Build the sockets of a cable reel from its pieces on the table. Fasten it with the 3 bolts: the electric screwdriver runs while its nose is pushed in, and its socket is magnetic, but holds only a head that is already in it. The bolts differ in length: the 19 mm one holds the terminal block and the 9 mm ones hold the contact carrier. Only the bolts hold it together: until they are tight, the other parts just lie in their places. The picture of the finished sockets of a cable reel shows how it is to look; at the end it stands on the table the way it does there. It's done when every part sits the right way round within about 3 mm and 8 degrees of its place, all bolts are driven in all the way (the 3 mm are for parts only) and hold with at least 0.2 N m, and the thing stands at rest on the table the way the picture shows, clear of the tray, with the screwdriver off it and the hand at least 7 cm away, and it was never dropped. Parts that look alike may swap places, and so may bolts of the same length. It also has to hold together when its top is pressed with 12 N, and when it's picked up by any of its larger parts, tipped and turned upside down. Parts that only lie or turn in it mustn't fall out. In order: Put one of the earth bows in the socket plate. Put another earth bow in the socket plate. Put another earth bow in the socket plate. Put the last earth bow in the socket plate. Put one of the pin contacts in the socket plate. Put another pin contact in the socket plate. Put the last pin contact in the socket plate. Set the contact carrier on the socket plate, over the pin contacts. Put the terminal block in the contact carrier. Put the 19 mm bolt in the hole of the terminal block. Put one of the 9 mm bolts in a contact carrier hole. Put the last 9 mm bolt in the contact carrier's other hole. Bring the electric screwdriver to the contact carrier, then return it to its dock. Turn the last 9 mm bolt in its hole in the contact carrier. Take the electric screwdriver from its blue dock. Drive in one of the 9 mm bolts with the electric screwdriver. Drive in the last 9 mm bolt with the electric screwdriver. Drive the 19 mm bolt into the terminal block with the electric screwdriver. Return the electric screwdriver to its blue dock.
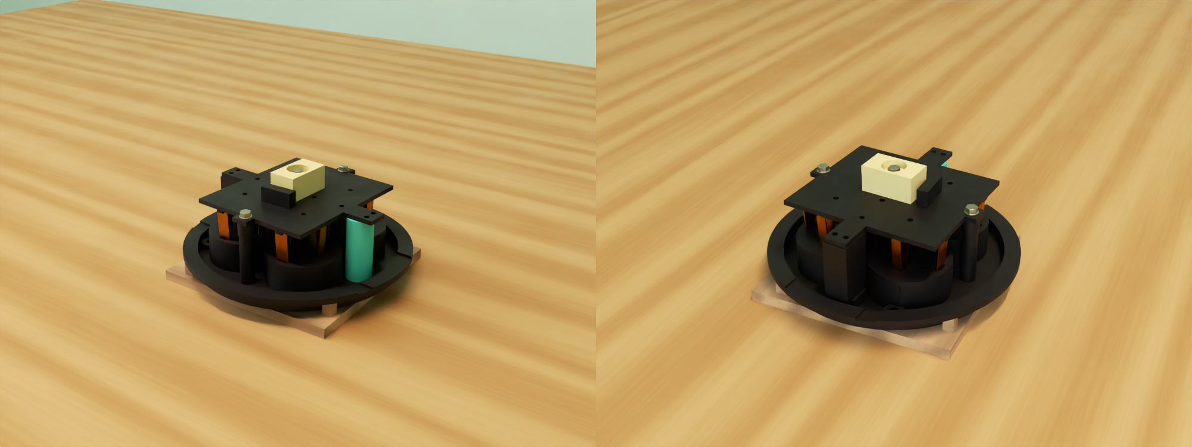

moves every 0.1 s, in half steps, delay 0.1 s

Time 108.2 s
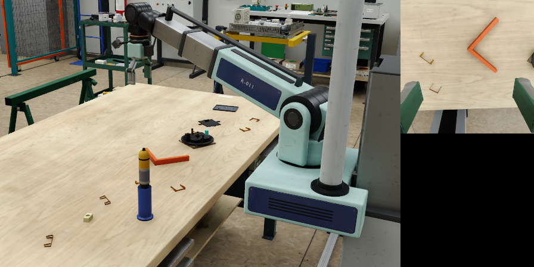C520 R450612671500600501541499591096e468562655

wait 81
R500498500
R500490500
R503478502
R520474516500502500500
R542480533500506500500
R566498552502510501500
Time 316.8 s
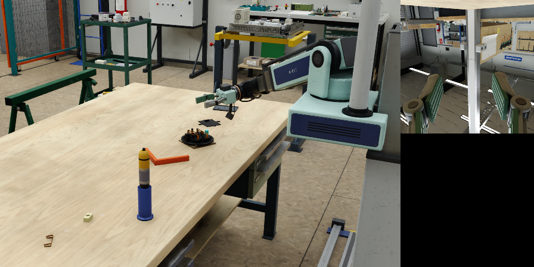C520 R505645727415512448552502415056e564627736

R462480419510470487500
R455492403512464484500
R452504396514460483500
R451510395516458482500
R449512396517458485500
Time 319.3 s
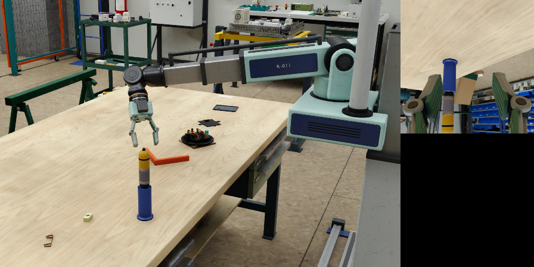C520 R456652626523579444592500538056e466604655

R452512406517462511500
R452510406518462512500
R451510407518462512500
R449510406517462514500
R449512406516462515500
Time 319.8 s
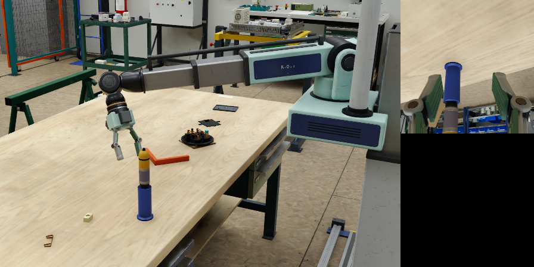C520 R445655606530588463578500563056e452602628

R450512405515460517500
R450512405515460517500
R449510403514460518500
R447510402514460518500
R447512399512460520500
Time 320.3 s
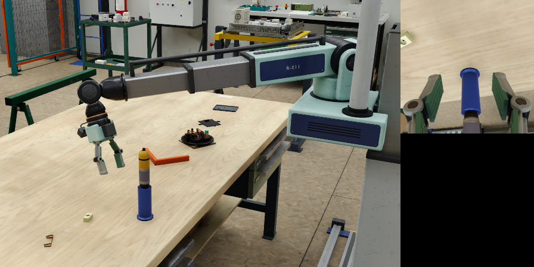C520 R434657586527595482556500583056e442601600

R445514398509460520500
R444514397508460522500
R444512397508460522500
R444512397507458523500
R444510397505458522500
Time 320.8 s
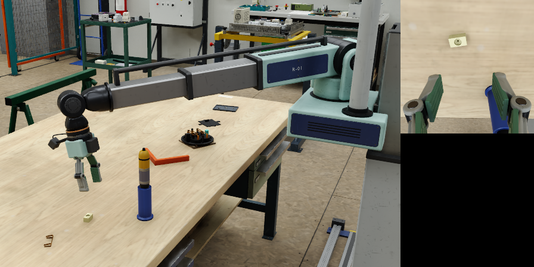C520 R422660564516599496529500596056e436602574

R444512397504458524500
R444512397503458525500
R447516402501460524500
R453518412499466520500
R466522437499476514500
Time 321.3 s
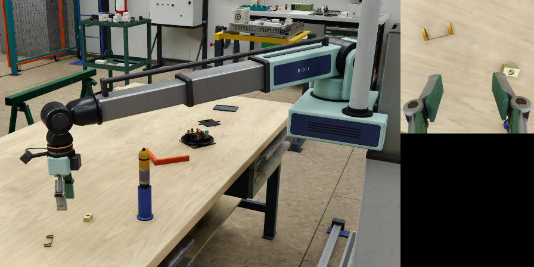C520 R411663543499600501498499600056e432604552

R482524465499486507500
R493518487
R498510496
hold
hold
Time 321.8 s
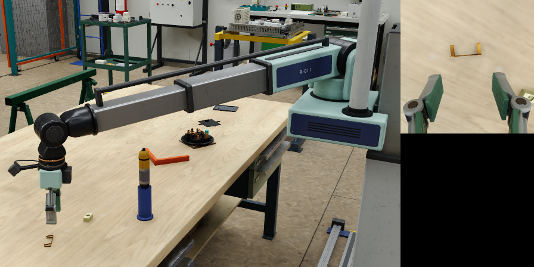C520 R407666536495600500490499599056e432607548

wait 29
R500502500
R500516500
R501548498499496502500
R501584498497492500500
R503600500498492499500
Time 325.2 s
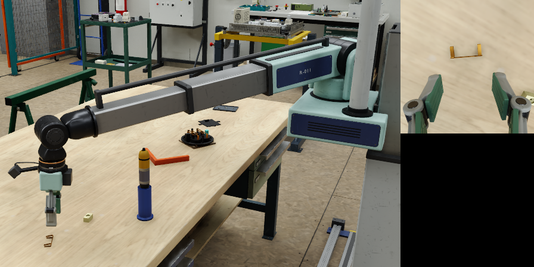C520 R407671536494600500489500599056e432613548

R502584501498494499500
R502548501
hold
hold
hold
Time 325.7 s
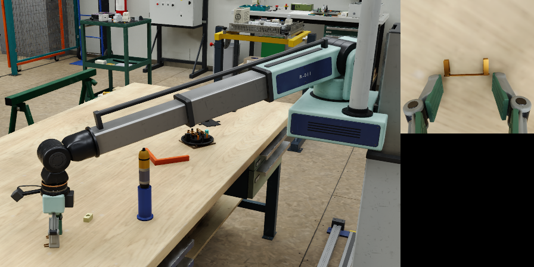C520 R407684536495600499485501599056e432622549

hold
hold
hold
hold
hold
hold
hold
R500500500500500500488
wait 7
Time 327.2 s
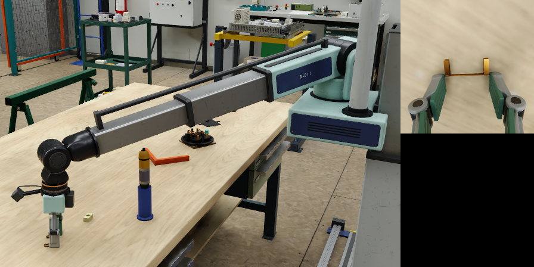C520 R407684536495600499485501599049e432622549

R500500500500500500494
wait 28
R500492500
R500480500
R509466517501506496500
R525456543502516491500
R538454571501528486500
R550458591501536480500
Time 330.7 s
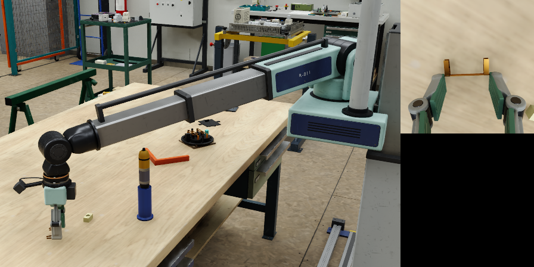C520 R411677542499600499493500600049e433616554

R555464602500542477500
R556466603499542476500
R558466604497542478500
R557468602496542476500
R556474603495542478500
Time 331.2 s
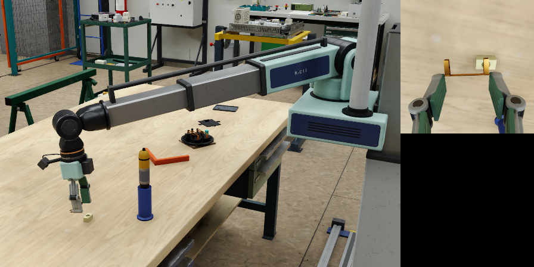C520 R423669564514599496524501597049e437610576

R555478602493542477500
R555484602492542478500
R557486602491542480500
R557488602488540480500
R556490600488540480500
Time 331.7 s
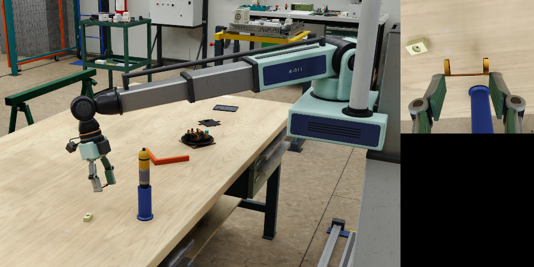C520 R435666586526595483553501585049e444608602

R554490599486540482500
R554492596486540482500
R554494596485540483500
R552496595484540485500
R552496595484540485500
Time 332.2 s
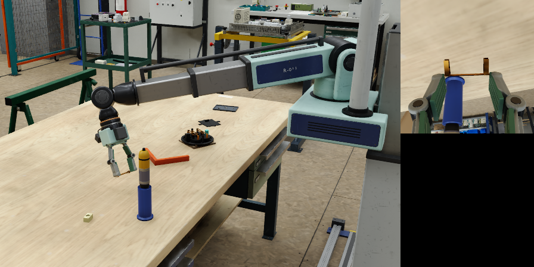C520 R447664606530588464576501565049e454610630

R552496595484540488500
R551496594483538489500
R549496593482538491500
R550496591482538491500
R551498594482538491500
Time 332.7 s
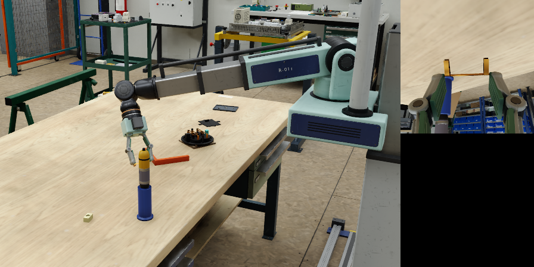C520 R458663626524580445591501541049e468613657

R551498594481538492500
R550498595479538494500
R548498594481540495500
R548498594480540497500
R548498594481538498500
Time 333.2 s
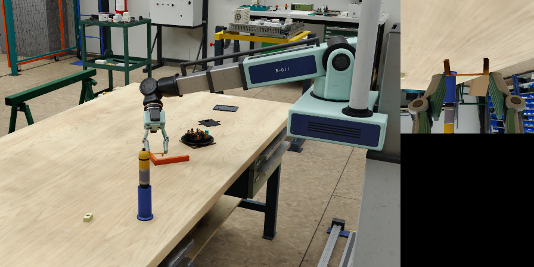C520 R468663646509569429599500513049e486617681

R550500595480538499500
R550500595480538499500
R550498595479540501500
R548498597480540502500
R548498597479540504500
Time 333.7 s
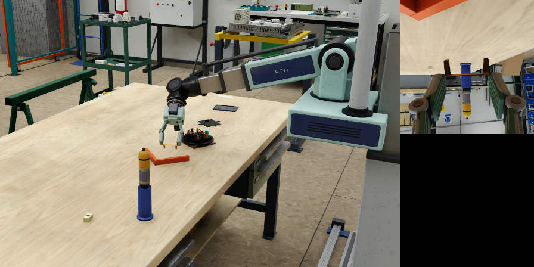C520 R479662667486557419599500484049e508622702

R548498597481538505500
R548498597479538507500
R549498600481540508500
R549498600480540509500
R550498601481542511500
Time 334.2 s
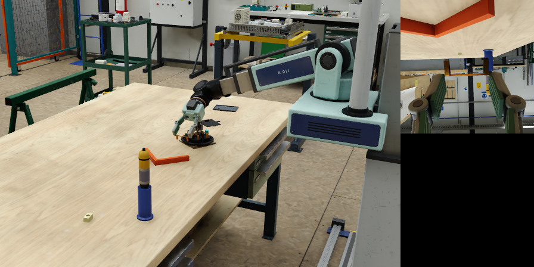C520 R489662688460543419590501456049e530628719

R549498600481542511500
R549498603483542512500
R549498605483542512500
R551498607483542515500
R552498605485542516500
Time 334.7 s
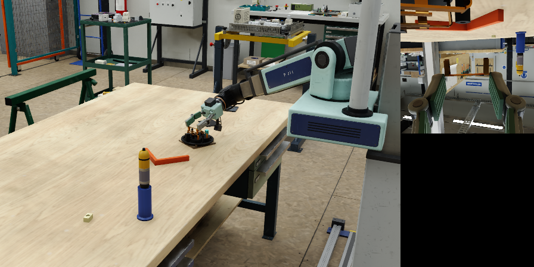C520 R500662710433528431571500430049e551634731

R550500601486540517500
R547502596488538516500
R537508575492530514500
R523514549494520508500
R511514524496510505500
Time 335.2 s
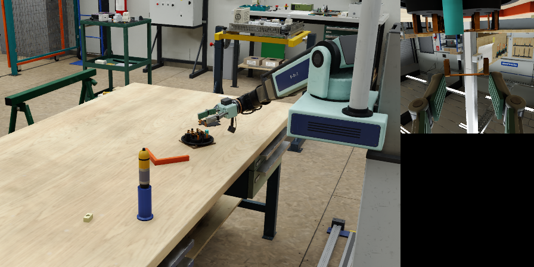C520 R509662728415515449552500414049e567641738

R503510510499504502500
hold
R500500500
hold
hold
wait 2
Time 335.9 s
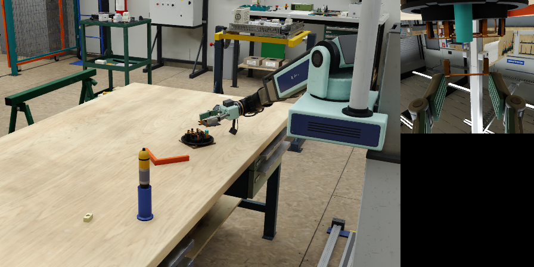C520 R509663729414514450550500414049e568643739

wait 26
R500504500
R500516500
R502534501
R500548503
R502550501
R500540500
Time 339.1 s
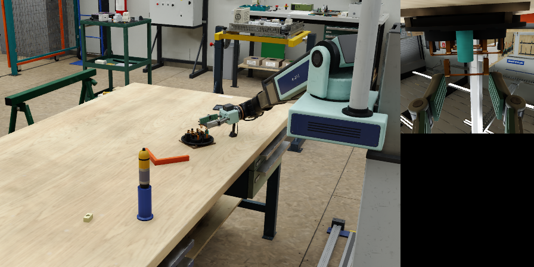C520 R509670730414514450550500414049e568649739

hold
hold
R500502500
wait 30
R500500500500500500515
R500500500500500500507
hold
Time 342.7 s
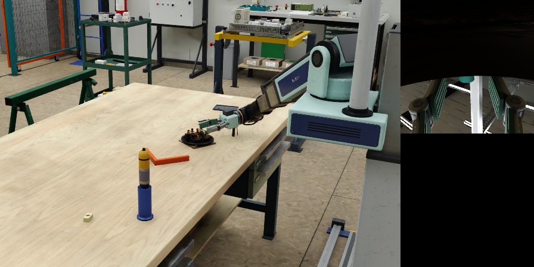C520 R509673730414514450550500414049e568651740

hold
hold
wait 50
R500498500
R500488500
R500474503501500498500
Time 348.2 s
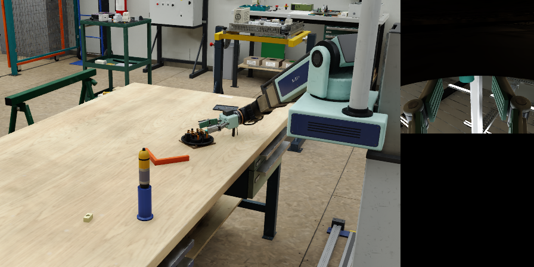C520 R509673730414514450550500414056e568651739

R499462517506500489500
R498456534513498477500
R498464557520498465500
R497478574526498454464
R497490584531498448500
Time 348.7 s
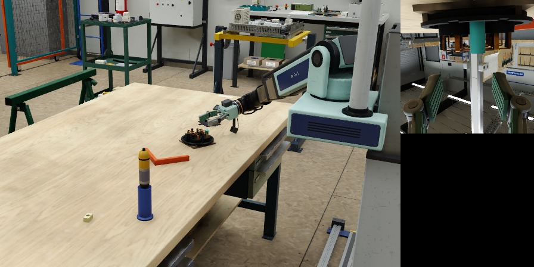C520 R509666736418530451551500414056e565635745

R499494588532498446500
R499492588535498446500
R499492588535498446500
R499492588535498446500
R499494591533498445500
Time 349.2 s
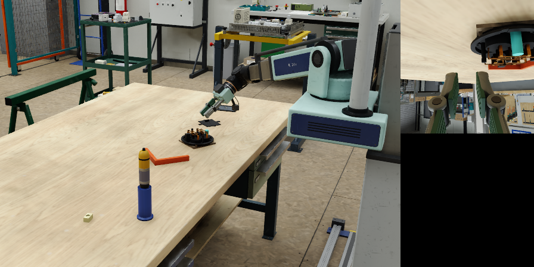C520 R509664755439570462553500415020e554616756

R499494591533498445500
R499492591535498443500
R499492591536498445500
R499492591536498445500
R499496588535498449500
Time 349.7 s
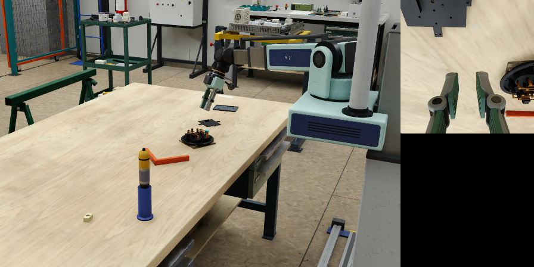C520 R509662774474595482554499416020e536604764

R501500580532498454500
R501510557522498466500
R501520531513500480500
R501520511
R502512501502500497500
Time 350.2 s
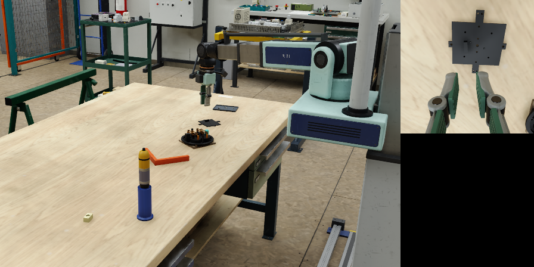C520 R509664787500600499555500416020e524604768

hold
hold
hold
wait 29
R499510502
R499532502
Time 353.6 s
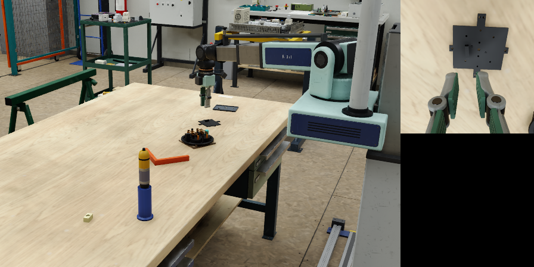C520 R509665787501600500555500416020e524604768

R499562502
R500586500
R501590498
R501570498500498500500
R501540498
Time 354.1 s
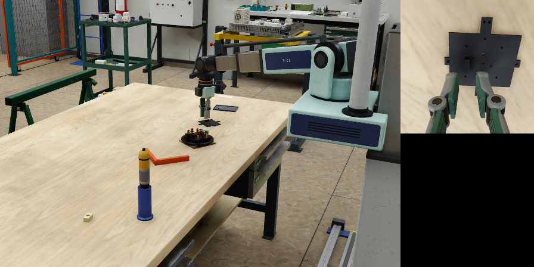C520 R509680787501600500555499417020e523618768

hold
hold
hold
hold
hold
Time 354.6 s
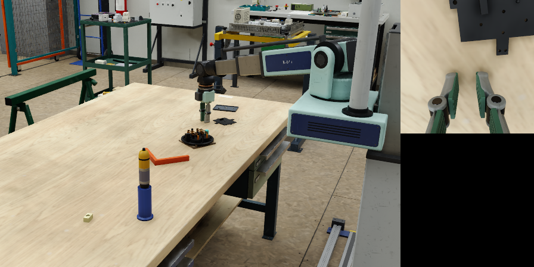C520 R509682787501600500556499417020e524619768

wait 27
R500498500
R500484500
R500464500
R500436500
R501420498
R501438498
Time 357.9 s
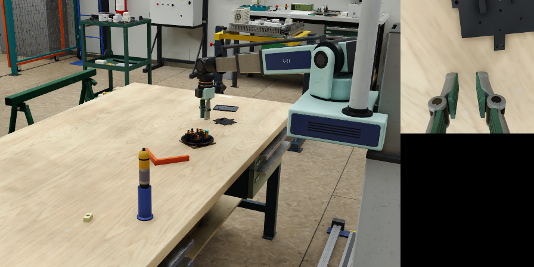C520 R509675787501600500556499417020e524612768

R501474498
hold
hold
hold
hold
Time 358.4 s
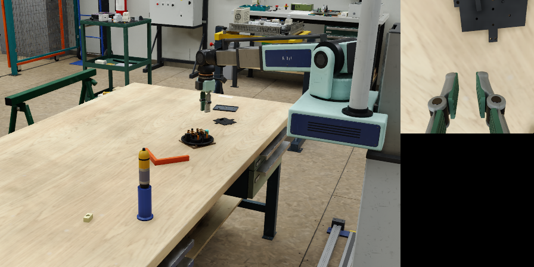C520 R509670787501600500556499417020e524609768

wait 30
R510500500
R523500500500496500500
R550500498500492500500
R572498496500486500500
R591498495500484500500
